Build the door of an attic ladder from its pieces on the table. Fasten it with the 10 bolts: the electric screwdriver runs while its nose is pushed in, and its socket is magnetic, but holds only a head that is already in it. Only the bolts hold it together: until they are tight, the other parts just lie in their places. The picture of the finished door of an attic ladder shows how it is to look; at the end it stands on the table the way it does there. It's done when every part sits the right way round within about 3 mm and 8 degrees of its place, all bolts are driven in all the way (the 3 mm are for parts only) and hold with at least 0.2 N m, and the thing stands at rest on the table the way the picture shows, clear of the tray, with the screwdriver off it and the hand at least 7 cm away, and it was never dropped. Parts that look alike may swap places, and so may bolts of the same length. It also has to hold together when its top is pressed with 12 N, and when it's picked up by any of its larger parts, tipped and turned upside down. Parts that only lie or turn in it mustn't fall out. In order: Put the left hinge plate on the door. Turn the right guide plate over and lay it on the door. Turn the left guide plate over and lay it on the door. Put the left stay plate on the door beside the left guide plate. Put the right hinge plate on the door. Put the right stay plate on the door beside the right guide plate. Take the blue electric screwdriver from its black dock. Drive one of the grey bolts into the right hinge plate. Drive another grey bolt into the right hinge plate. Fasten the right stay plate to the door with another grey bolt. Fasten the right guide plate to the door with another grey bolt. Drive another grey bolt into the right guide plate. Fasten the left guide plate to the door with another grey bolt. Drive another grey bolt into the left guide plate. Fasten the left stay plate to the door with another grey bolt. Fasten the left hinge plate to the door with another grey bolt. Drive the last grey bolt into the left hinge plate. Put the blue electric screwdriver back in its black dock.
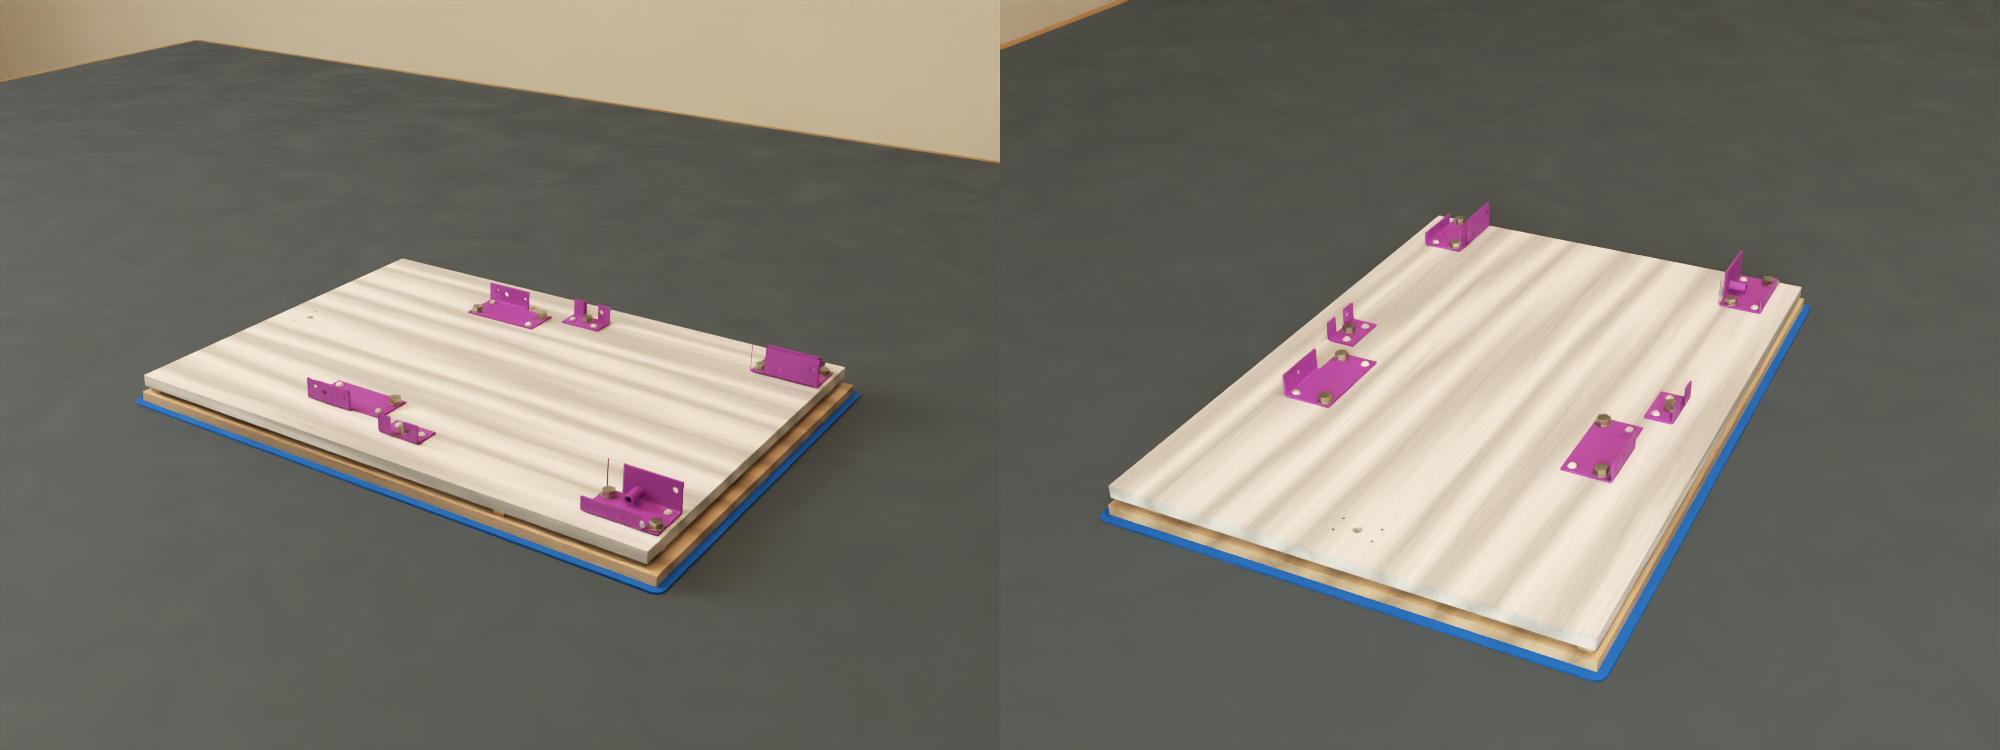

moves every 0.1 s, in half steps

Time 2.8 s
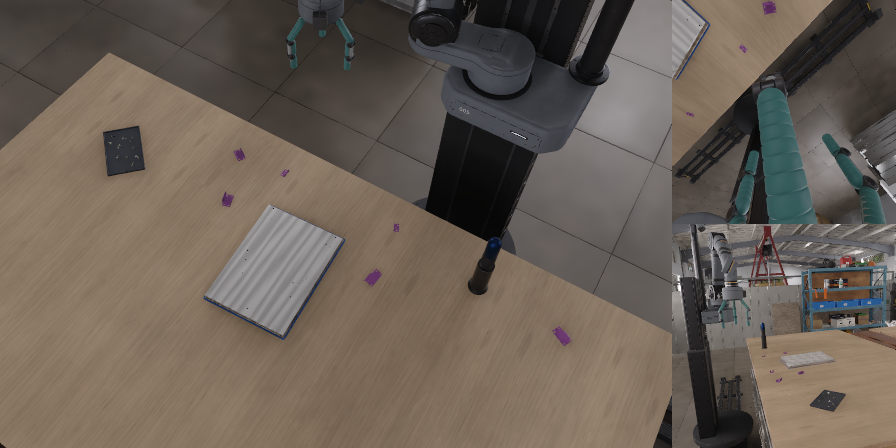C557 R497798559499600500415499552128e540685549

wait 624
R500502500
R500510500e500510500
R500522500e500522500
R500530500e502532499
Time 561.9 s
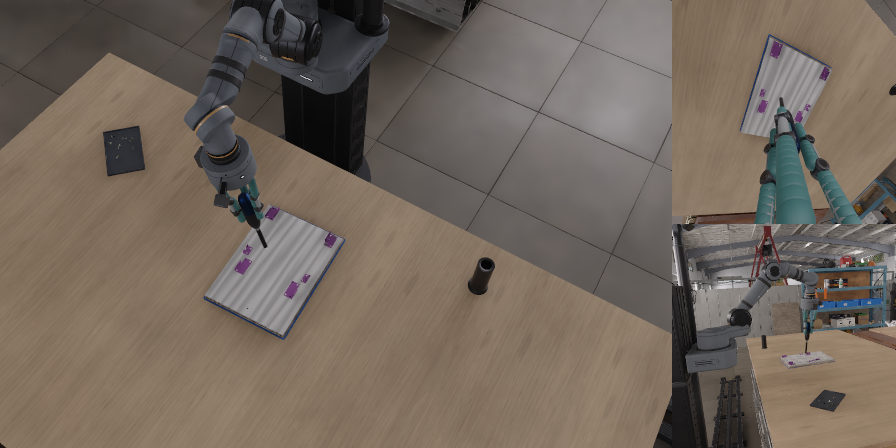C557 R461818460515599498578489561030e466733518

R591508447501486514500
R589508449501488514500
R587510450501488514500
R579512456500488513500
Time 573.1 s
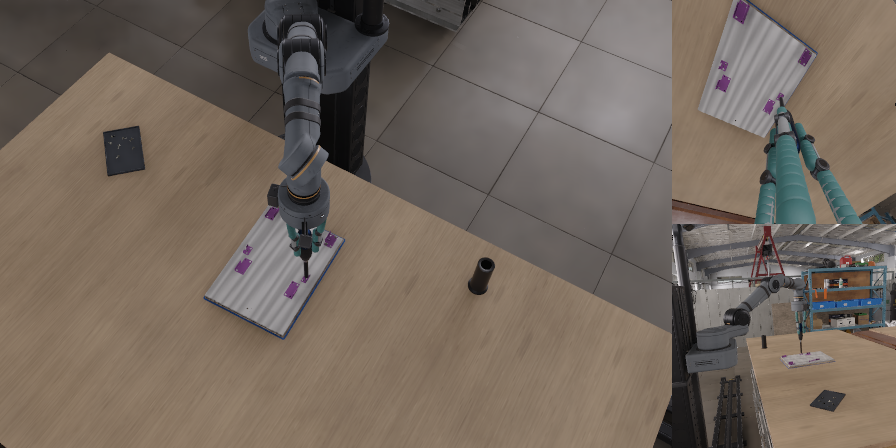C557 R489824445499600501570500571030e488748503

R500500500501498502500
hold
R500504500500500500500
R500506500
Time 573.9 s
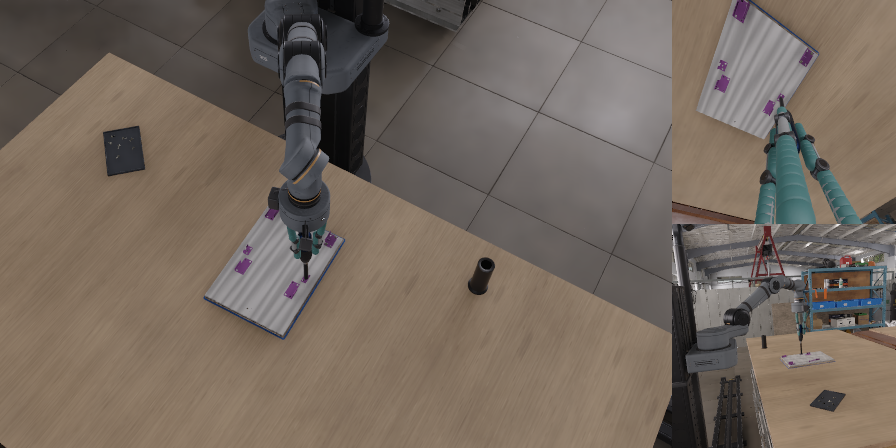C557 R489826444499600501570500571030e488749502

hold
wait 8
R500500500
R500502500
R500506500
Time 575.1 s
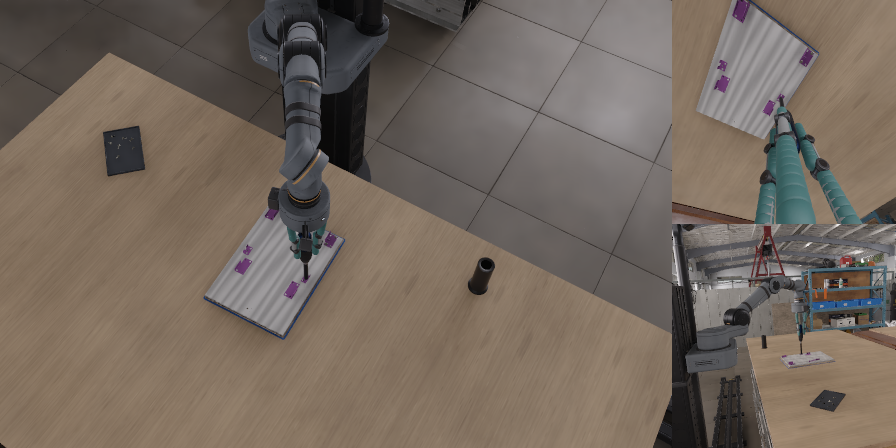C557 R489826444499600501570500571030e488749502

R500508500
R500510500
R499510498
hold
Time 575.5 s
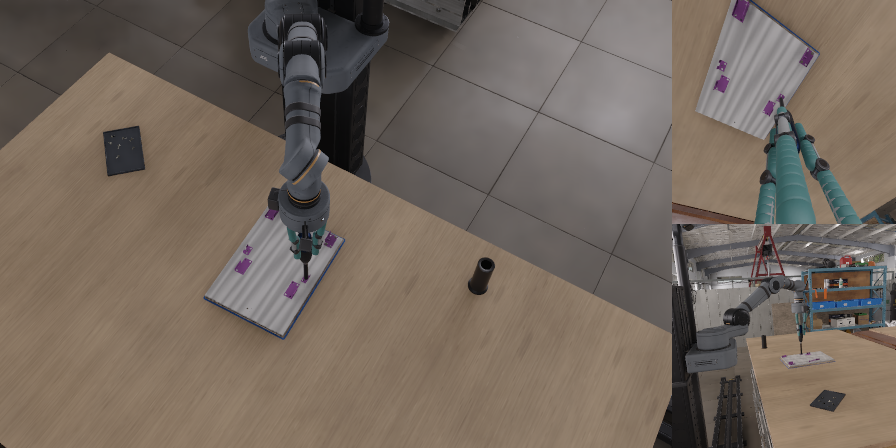C557 R489827444499600501570500571030e488749502

R500508500
R500510500
hold
hold
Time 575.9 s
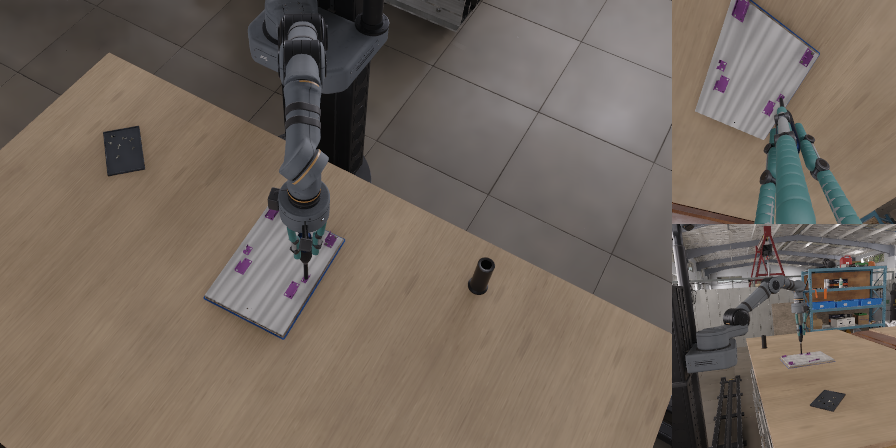C557 R489827445499600501570500571030e488749502

hold
hold
hold
hold
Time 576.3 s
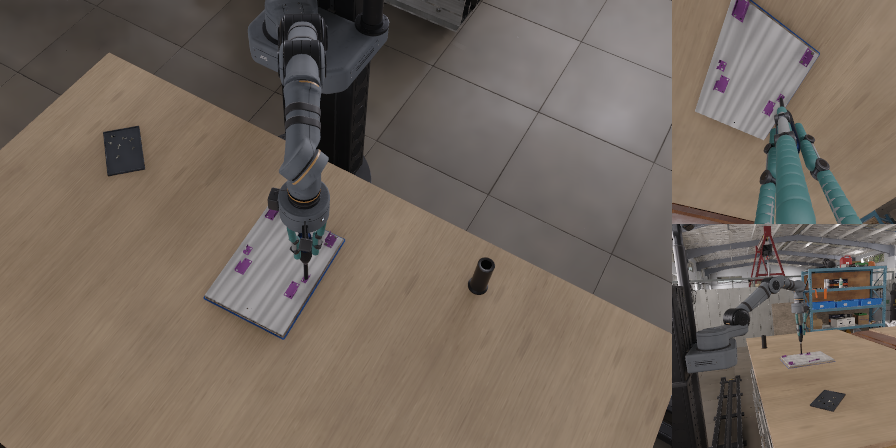C557 R489827445499600501570500571030e488749502

R499510498
hold
hold
hold
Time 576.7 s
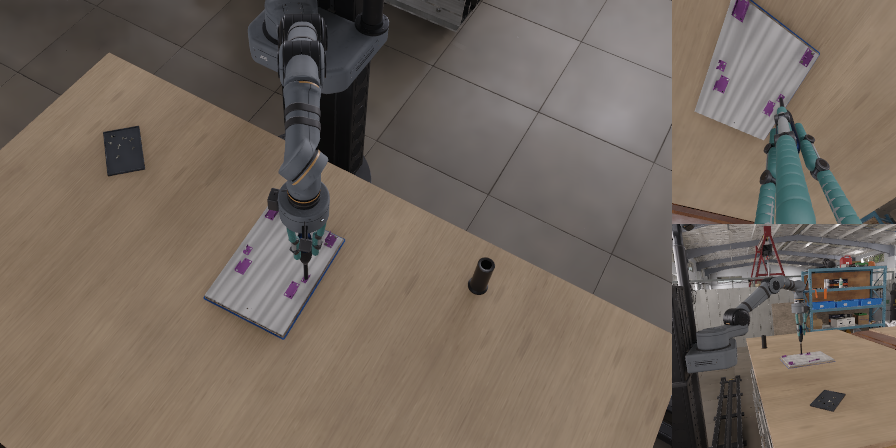C557 R489827445499600501570500571030e488749502

hold
hold
hold
R500510500
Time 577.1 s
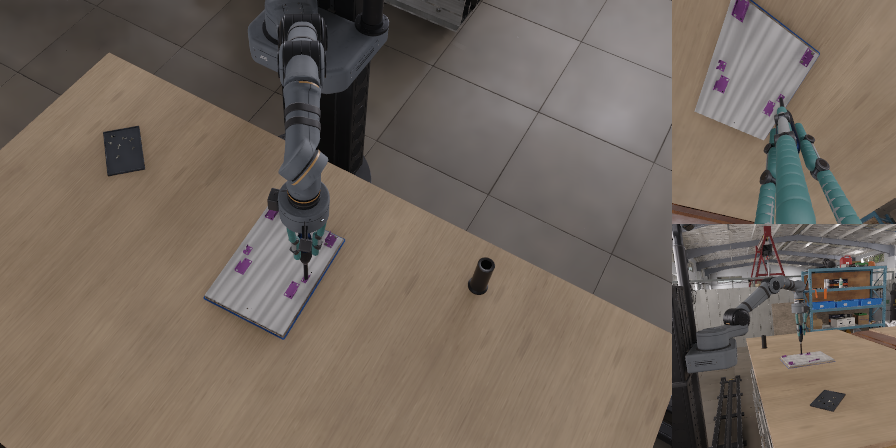C557 R489827445499600501570500572030e488749502

hold
hold
hold
hold
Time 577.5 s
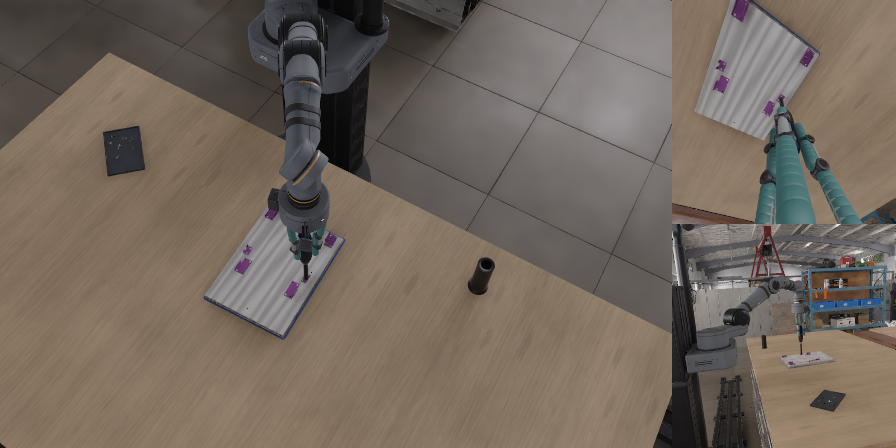C557 R489827445499600501570500571030e488749503

hold
hold
hold
hold
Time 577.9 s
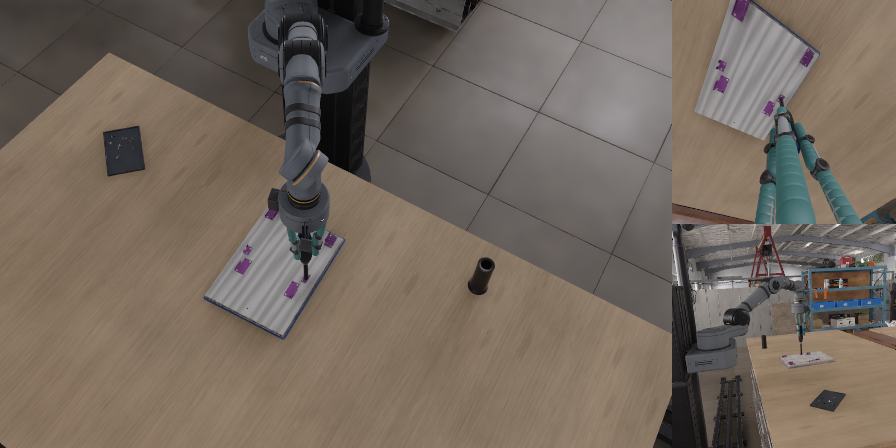C557 R489827445499600501570500571030e488749502

R502510499
hold
hold
R499510498
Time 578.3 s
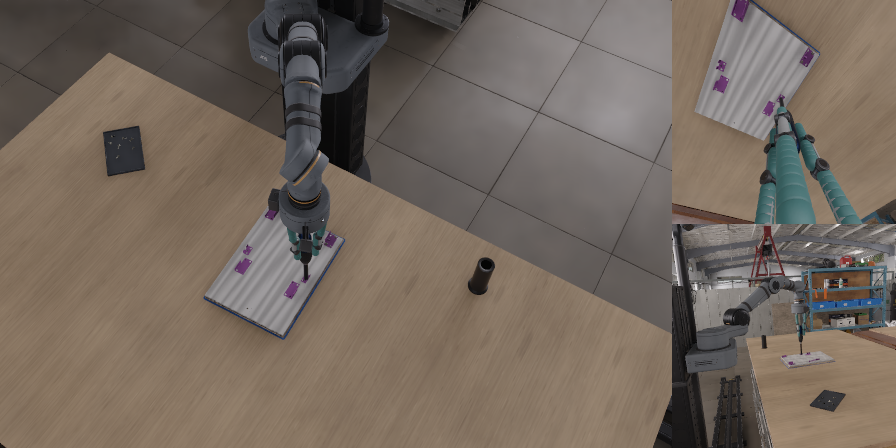C557 R489828445499600501570500571030e488749502

hold
hold
hold
R500508500
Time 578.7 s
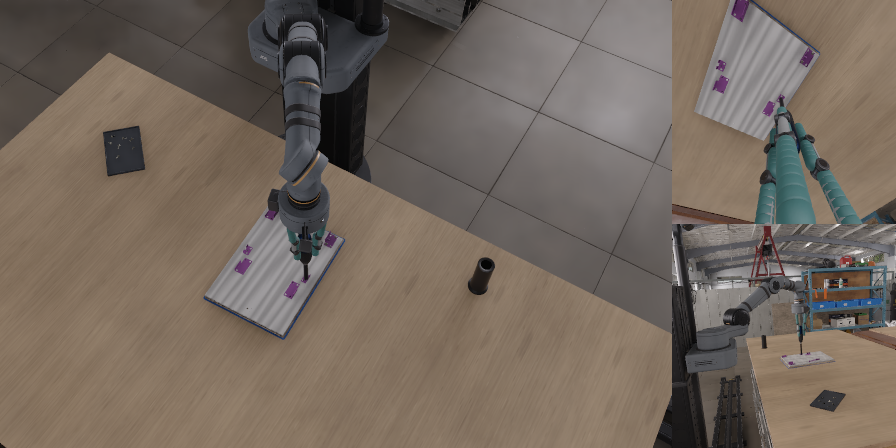C557 R489828445499600501570500571030e488749502

hold
hold
hold
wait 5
R500504500
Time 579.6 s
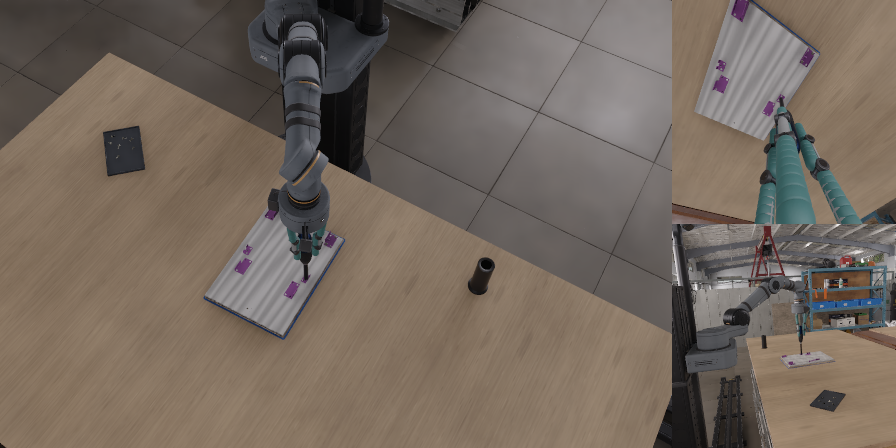C557 R489828445499600501570500572030e488749502

R500496500
R502482499
R502466499
R500452500
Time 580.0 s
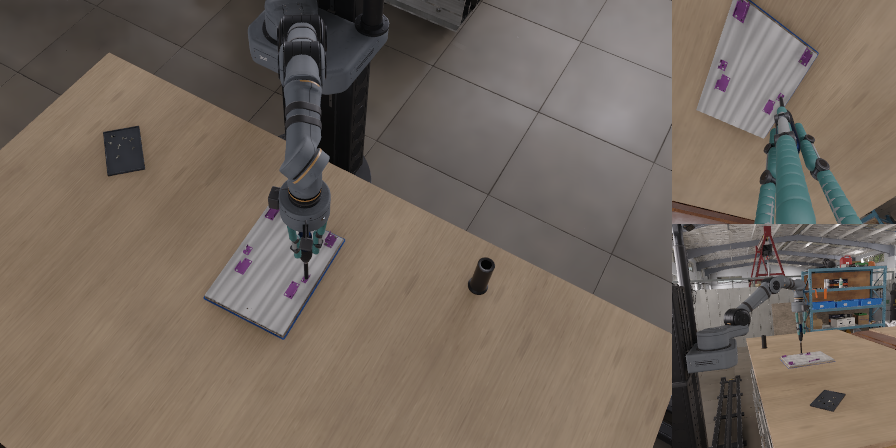C557 R489824444499600501570500572030e488749502

R498458501
R500476500
hold
R501498502
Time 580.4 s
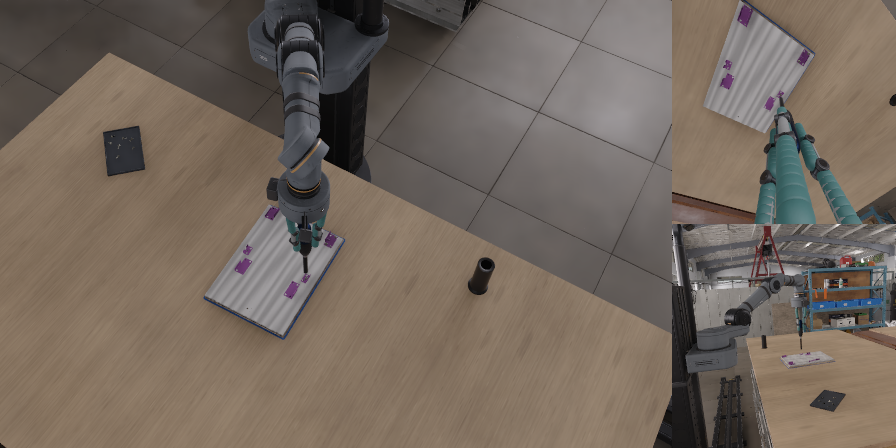C557 R489818444499600501570500571030e487749502

hold
hold
hold
hold
hold
hold
hold
hold
R500498500
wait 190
R492498506
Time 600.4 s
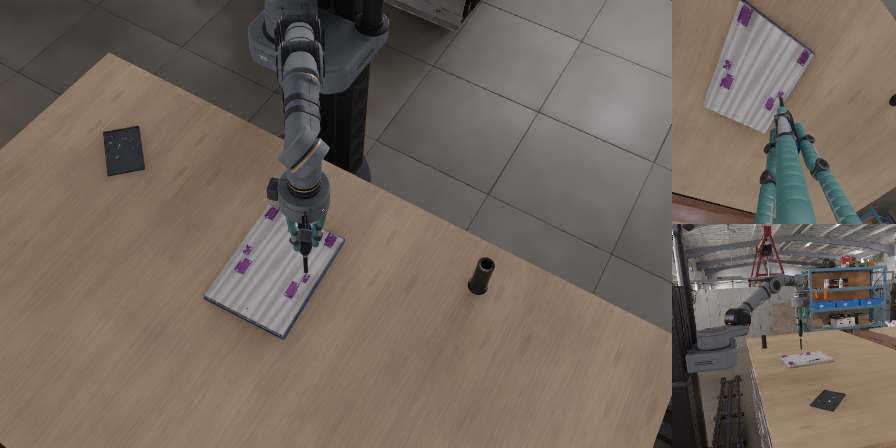C557 R489818444499600501570500572030e487749502

R482498513
R465496526
R448494541
R431490551
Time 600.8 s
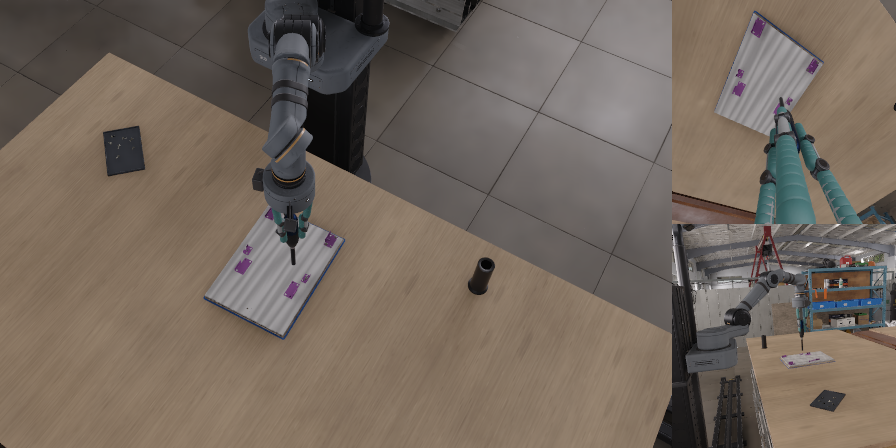C557 R480818451499600500570500572031e484741508

R418488561
R413488565e467456550
R413488565502500499500
R417488562
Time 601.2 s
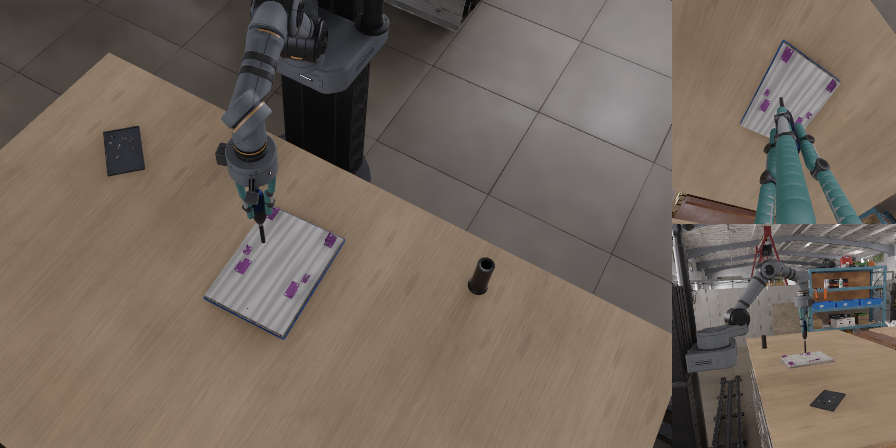C557 R461815465500600500570500572030e476730520

R414488562501498502500
R415486563
R418486564
R417488562502500499500
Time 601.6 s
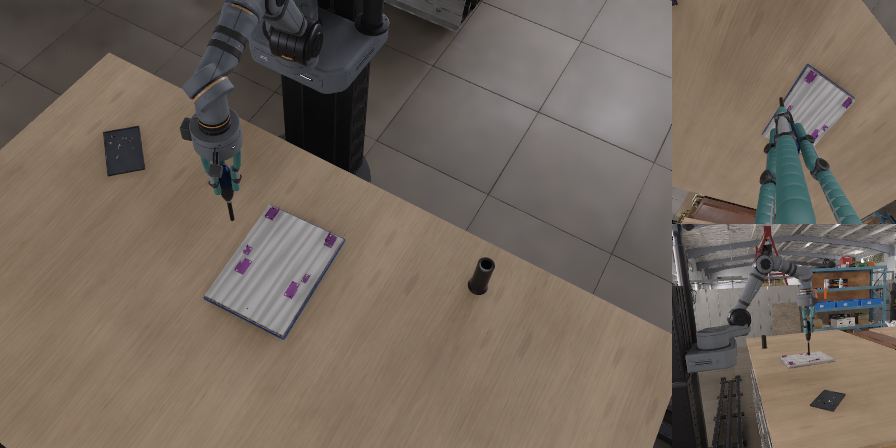C557 R443813478499600500569501572030e468724530

R415490561
R415492561502498499500
R417496562
R417502562
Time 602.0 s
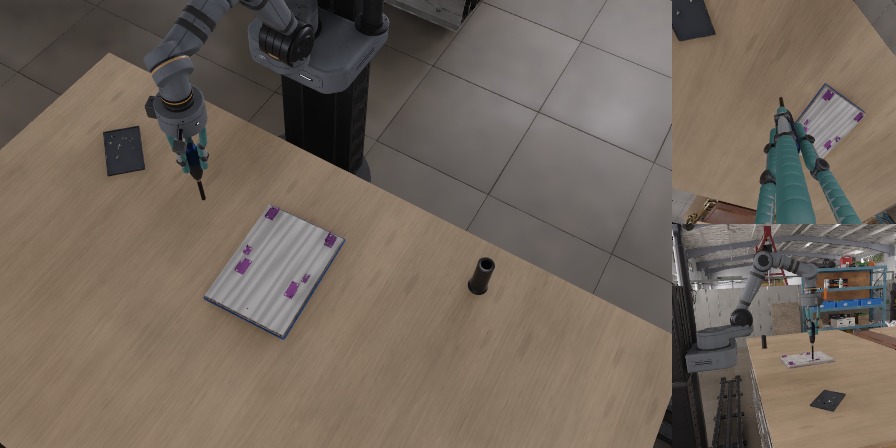C557 R424812492500600500568500573030e459722537

R417508562
R419512563
R421514561501500502500
R421514561
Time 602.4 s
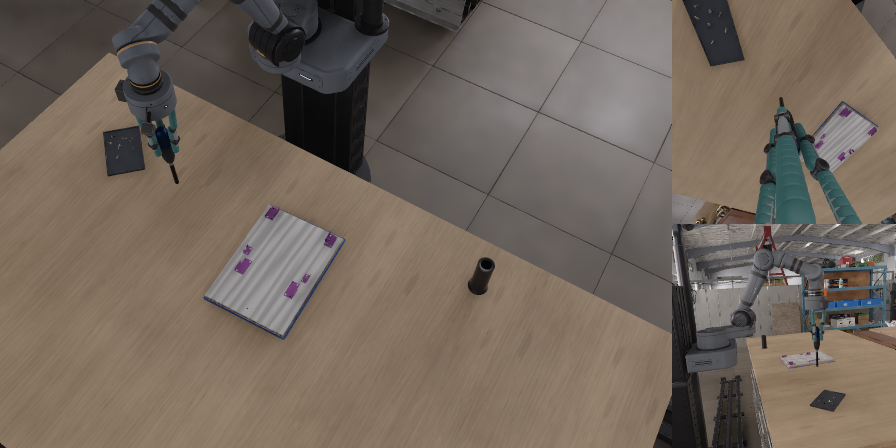C557 R406815506500600500568500573030e449722542

R418514561501498502500
R417514559
R415516561
R417516562
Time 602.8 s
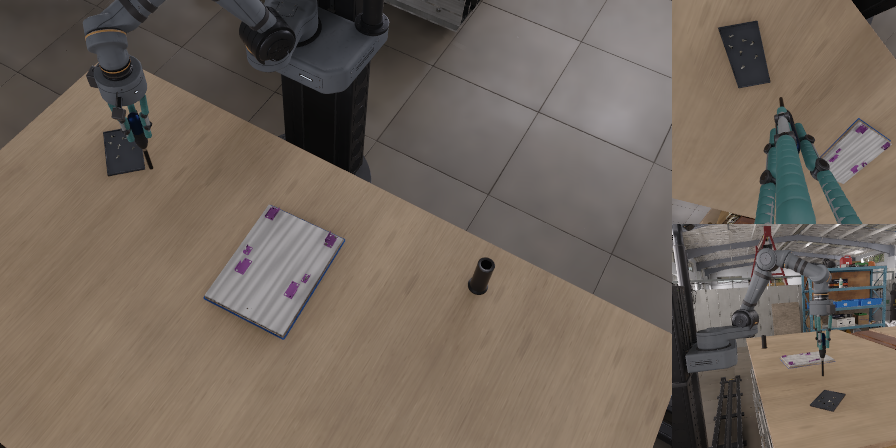C557 R388819519500600501568499574030e437723546

R418516561
R419514558500500503500
R420514557
R433516550
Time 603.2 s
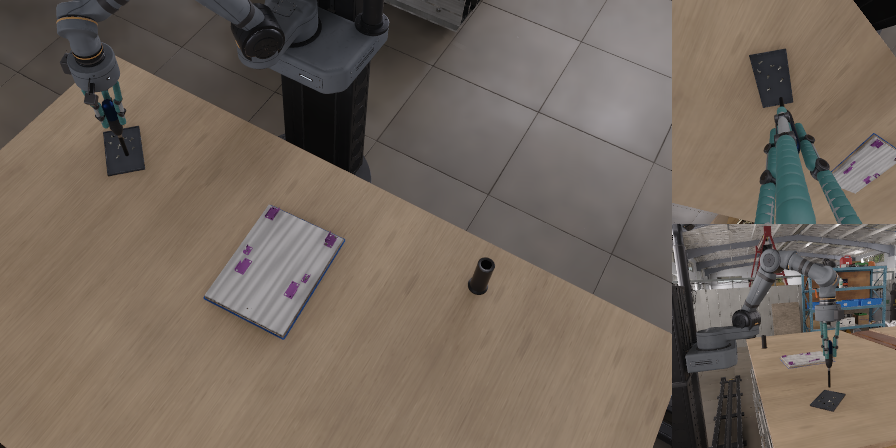C557 R372822531500600501568500574030e423726552

R449518538501498502500
R468516524
R486512511
R495506504
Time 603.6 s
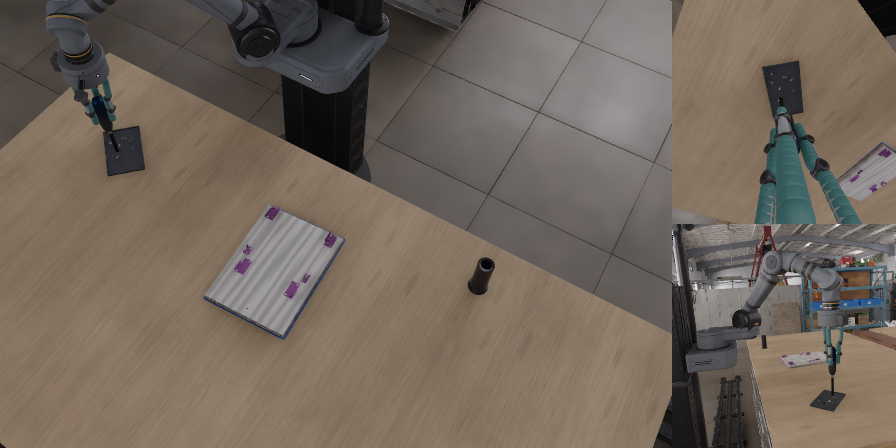C557 R364826536499600501567500574030e416729554

hold
R500498500
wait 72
R502500499
R500502497
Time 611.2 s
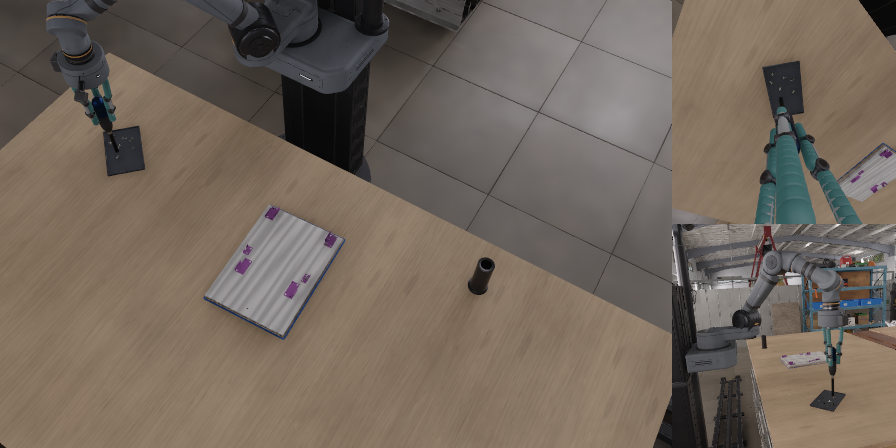C557 R364826536499600501567500574030e416729554

R501506494
R501508492
R502508493498498501500
R500508497
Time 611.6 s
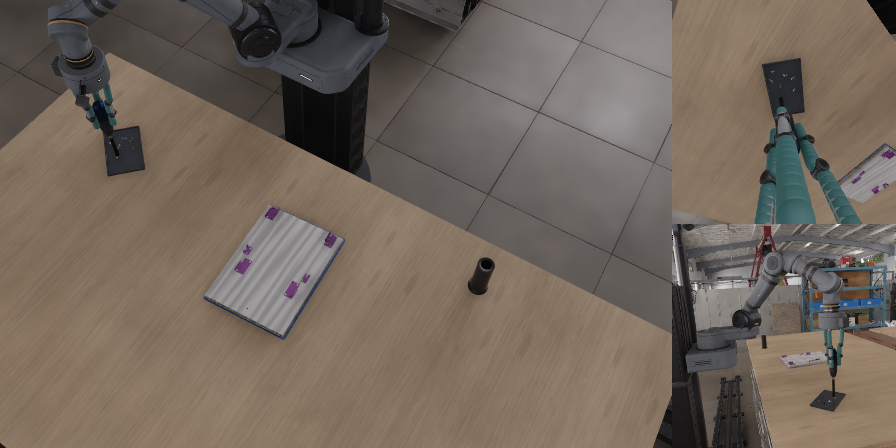C557 R364828535498600501566501575030e416730553

R500506500500496500500
R502504499500490500500
R503502490500470500500
R506502481500444500500
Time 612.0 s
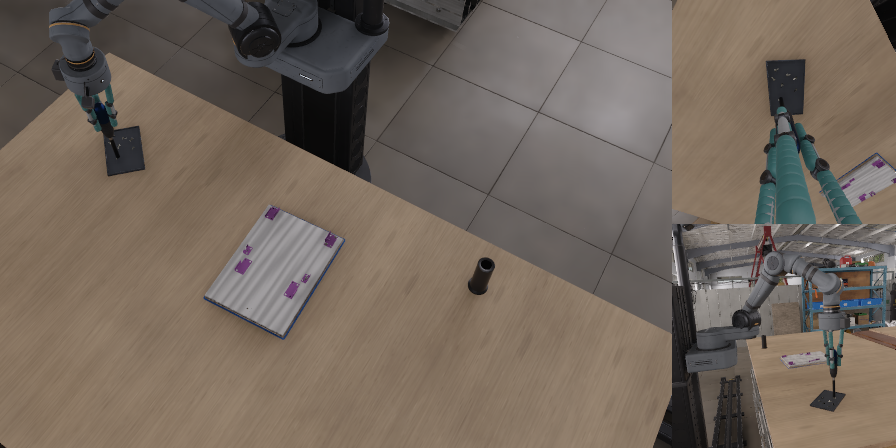C557 R365829534498600501553500585030e416730552

R506502475499426498500
R505502474499416498500
R505502474499414498500
R507502472499416498500
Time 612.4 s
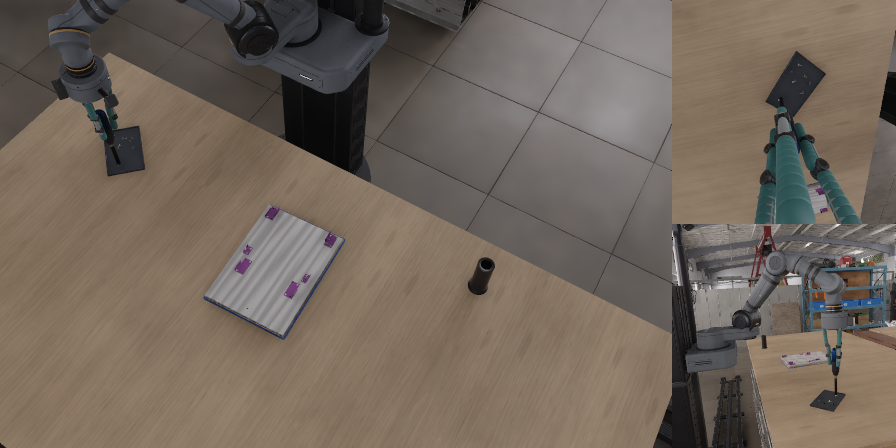C557 R366829529499600500500500600030e415730551

R506500475499428498500
R502498483497450500500
R498494491497472500500
R496488498500488500500
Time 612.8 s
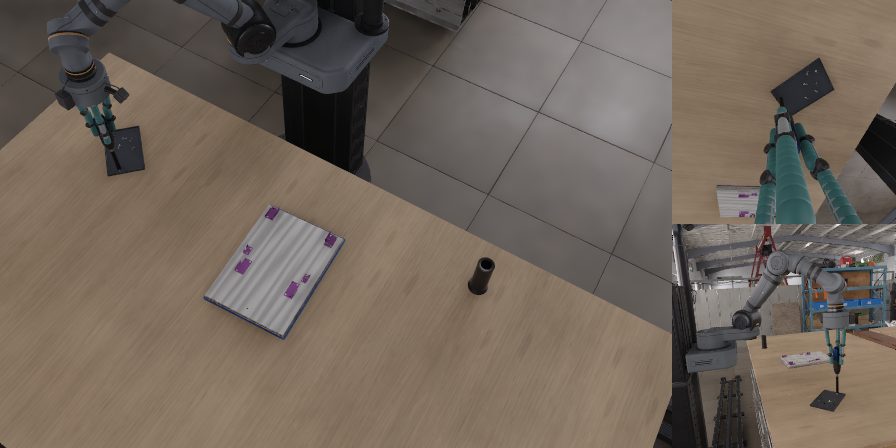C557 R366828525499600499460501592030e415730550

R494486502
R494488502
R494492502
hold
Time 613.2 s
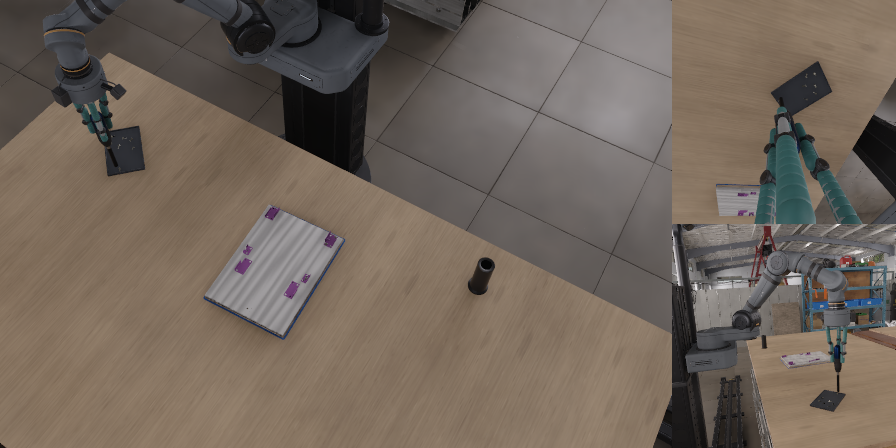C557 R365827525499600499460500591030e414730551

hold
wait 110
R500498503
R496498508493498498500
R493498518485496494500
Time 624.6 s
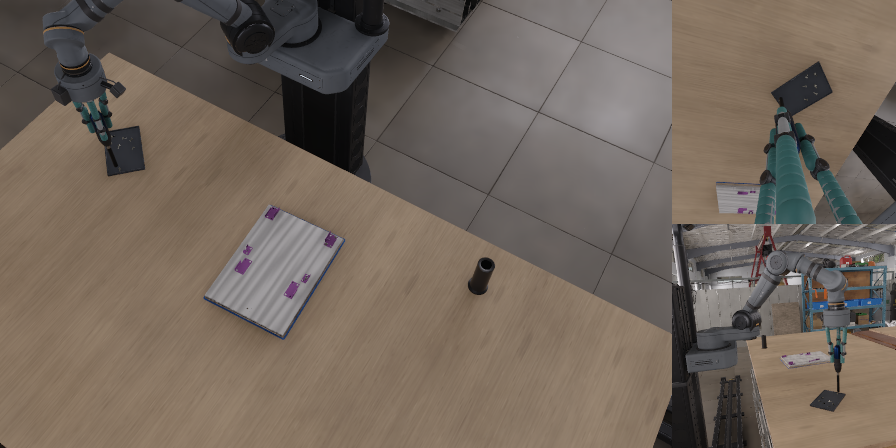C557 R365827526500600496459504591030e414730552

R487500532476494488500
R482504546466492485500
R479510553461490484500
R479516556456490485500
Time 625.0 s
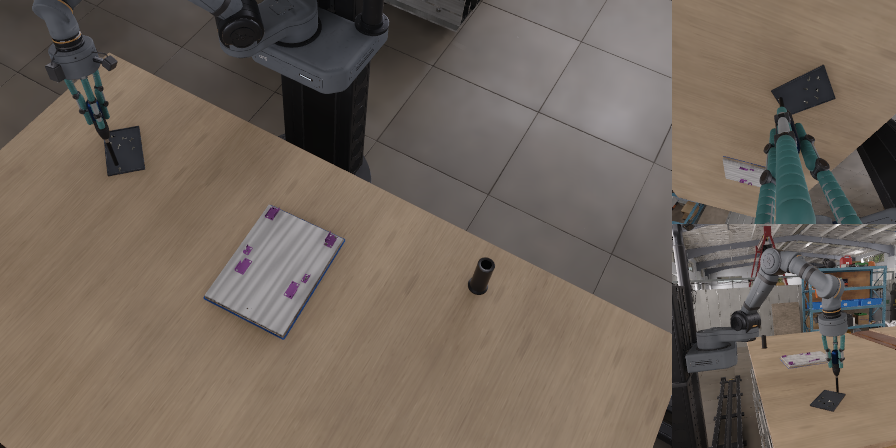C557 R361828536512595472454531583031e405730566

R482522553455490486500
R485526554452492489500
R488530551451494491500
R490532550452496493500
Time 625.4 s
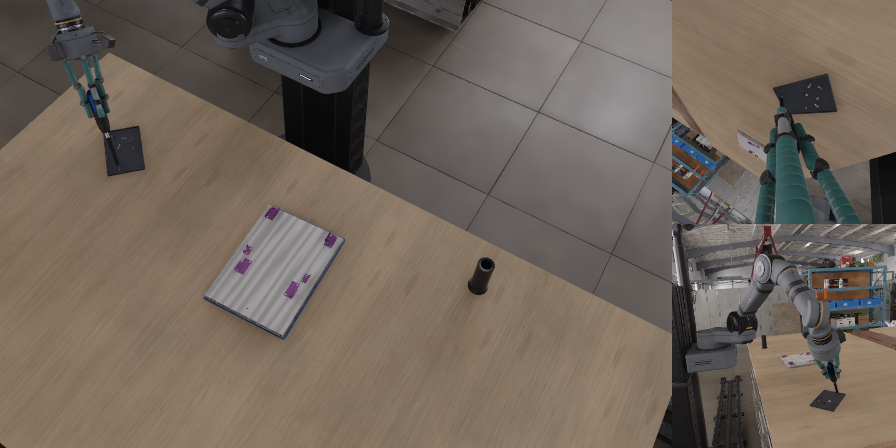C557 R358835547522578441453561564031e389738586

R493536545454496495500
R495538541454498499500
R499542536456500501500
R502542533458500501500
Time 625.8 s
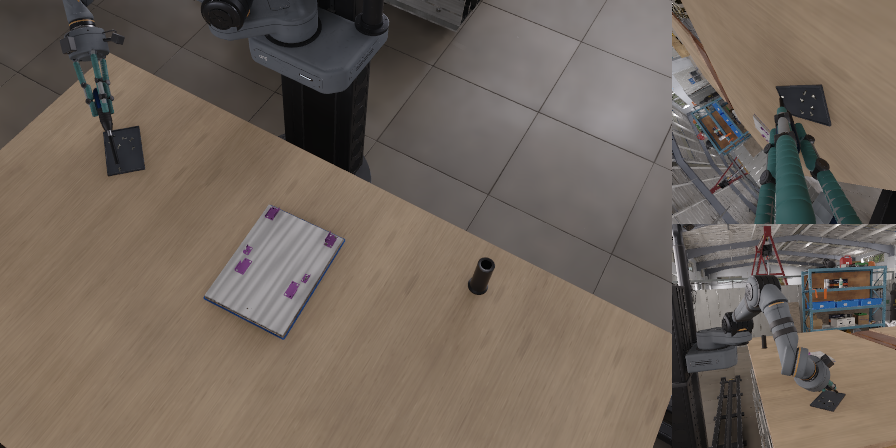C557 R357842555524556421454578541031e376756606

R504538525467500502500
R503532518475502504500
R503520508486500501500
R501510502493500500500
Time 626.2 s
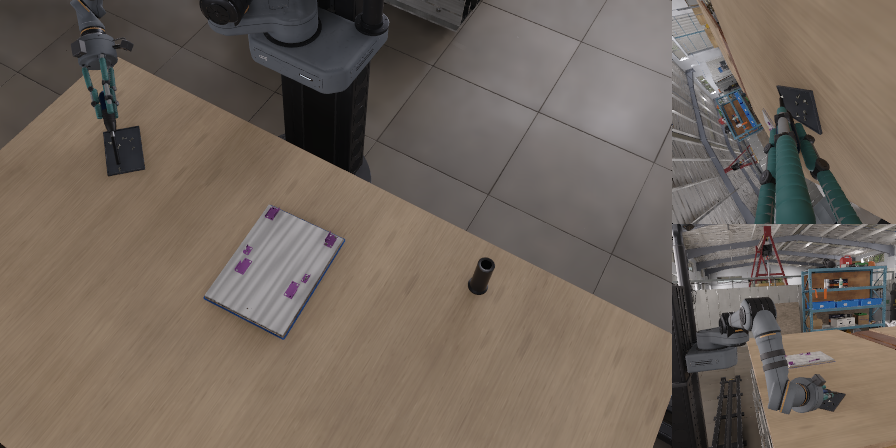C557 R357850559523538411453585524031e371772616

R500504500
hold
hold
hold
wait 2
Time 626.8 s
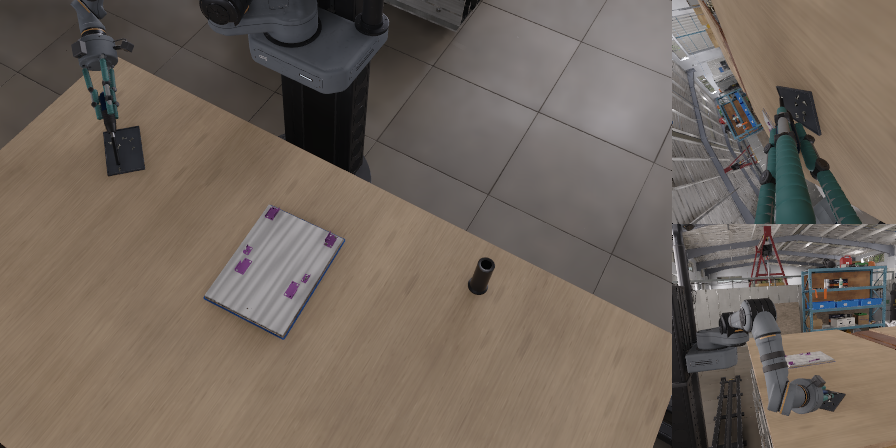C557 R357850559523538411453585524031e371772616

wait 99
R500500500
R502502499
R500504497
R500504497
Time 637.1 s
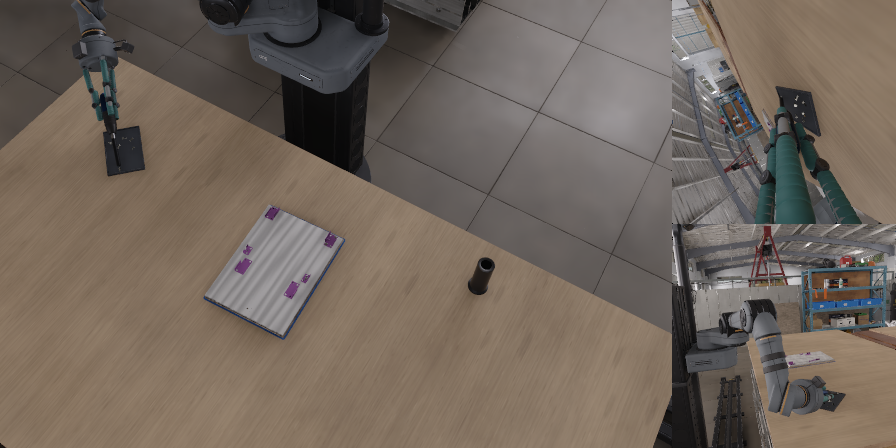C557 R357851559523538411453585524030e371773616

R502504496
R501504494
R501502494
R501500494
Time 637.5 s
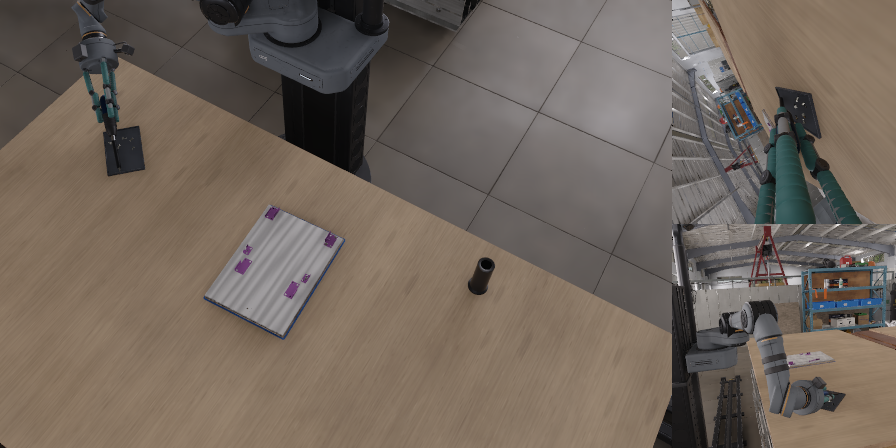C557 R358852558523538410453585524030e370774615

R501500494502500499500
R501500494502502496500
R502500496502504493500
R502498496503504490500
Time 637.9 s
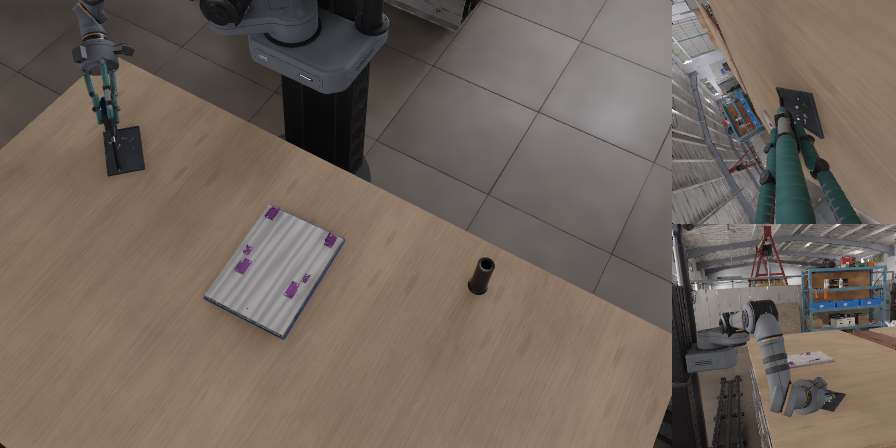C557 R358852556523538410457586525030e370774614

R502498496504504489500
R502498496505504486500
R500500497503504488500
R500500497501504492500
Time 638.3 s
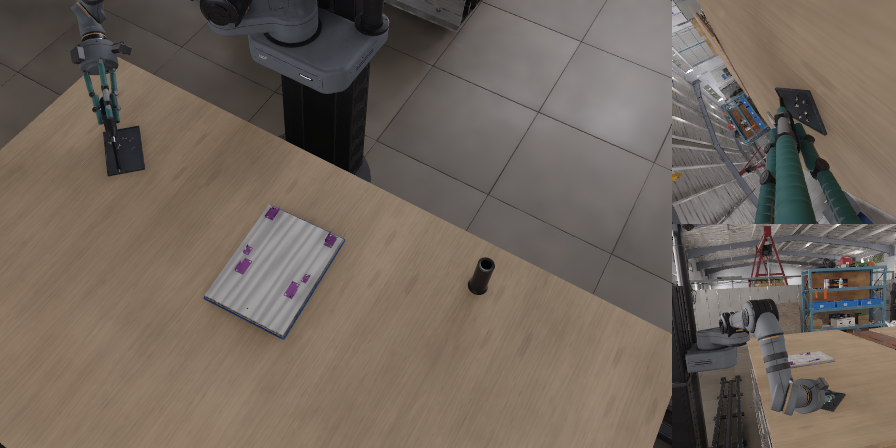C557 R358851556523538411465589529030e370773614

hold
hold
R500500497502500499500
hold
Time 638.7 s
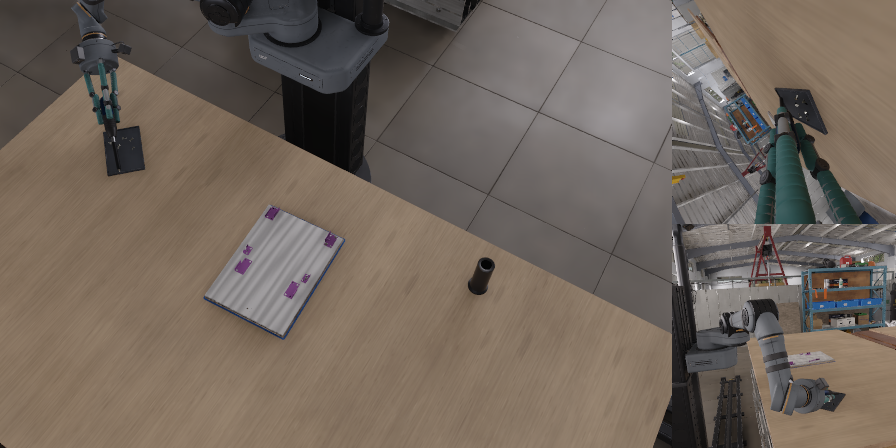C557 R358851556523538411467589530030e371773614

hold
hold
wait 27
R500496497
R502490496
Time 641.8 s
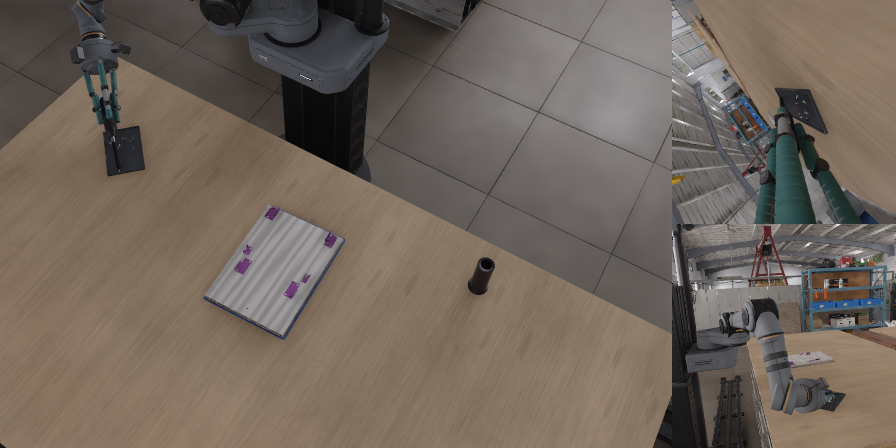C557 R358851556523539411467589531030e371773614

R504482495
R508476491500498500500
R519468478506496498500
R531462464512494496500
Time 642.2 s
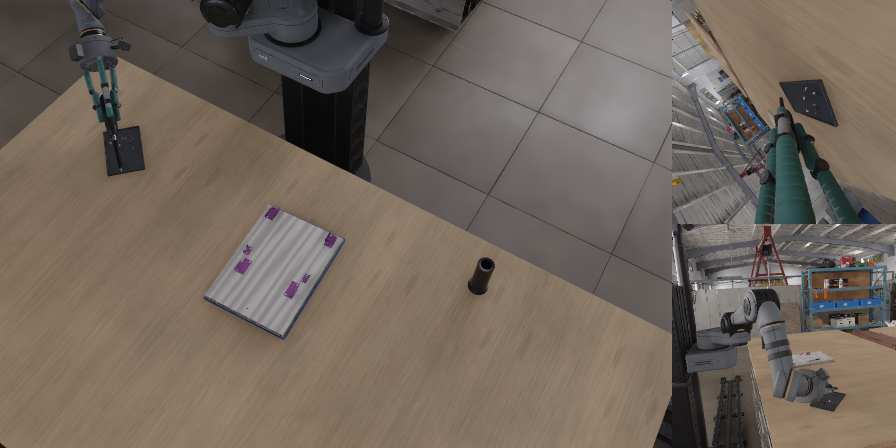C557 R361845553524543413467588534030e372766611

R546458448516490495500
R555458437521488494500
R561460427522486493500
R563460423524486492500
